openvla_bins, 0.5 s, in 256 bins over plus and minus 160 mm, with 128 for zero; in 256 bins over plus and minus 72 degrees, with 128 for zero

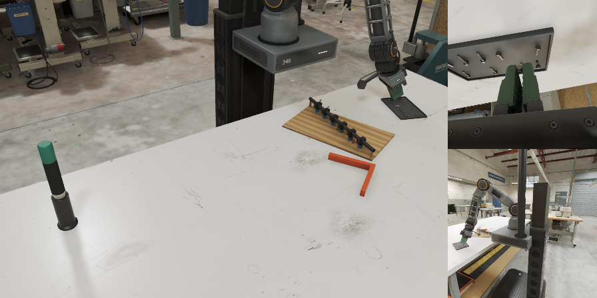R 608 -197 1500, 47 68 57, -19 -56 81, 6. Base. Camera 732, -1 -82 -57

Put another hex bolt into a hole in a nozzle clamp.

112 151 98 104 121 140 0 128 128 128
